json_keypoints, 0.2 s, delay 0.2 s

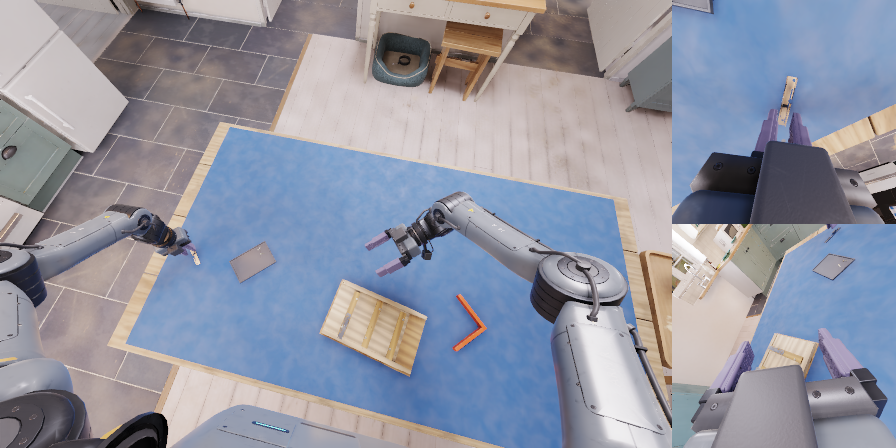R 410 -65 202, -57 73 -38, 80 38 -47, 94. L 345 589 43, 0 -1 -100, -69 72 -1, 20. Base. Camera 215 12 933, 35 8 -93, 21 -98 0
{"right": {"points": [478.9, -152.0, 247.9, 364.9, -86.6, 228.4, 456.0, -43.2, 175.3]}, "left": {"points": [344.4, 589.6, 163.2, 330.8, 603.5, 43.1, 358.5, 574.5, 43.3]}, "base": [0.0, 0.0, 0.000]}

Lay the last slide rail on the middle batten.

{"left": {"points": [344.4, 589.1, 138.5, 331.0, 603.3, 18.4, 358.7, 574.3, 18.6]}, "base": [-0.3, 0.0, 0.000]}
